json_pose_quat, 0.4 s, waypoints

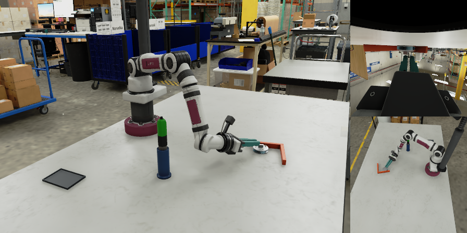R 507 19 39, 47 85 -26, -87 50 6, 6. Camera 748 -943 504, -49 80 -35, 86 51 -3
{"arm": {"position": [0.507, 0.019, 0.039], "rotation": [0.514, -0.382, 0.696, 0.325], "gripper": 0.006}}

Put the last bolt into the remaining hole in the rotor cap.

{"arm": {"position": [0.507, 0.020, 0.037], "rotation": [0.508, -0.385, 0.704, 0.315], "gripper": 0.000}}
